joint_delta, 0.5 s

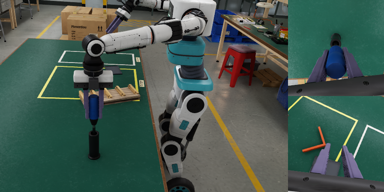R joints 57 73 -52 126 -111 64 27, 502 -251 263, 58 27 -76, 42 -91 0, 30. L joints 103 65 -119 41 -74 83 -107, 455 665 194, 0 0 -100, -99 -17 0, 35. Torso joints 392. Base. Camera 314 1519 724, -4 -89 -46, -100 0 7

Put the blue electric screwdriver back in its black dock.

R512504484500499492502500 L424493508489532440492465 T502 B500500500
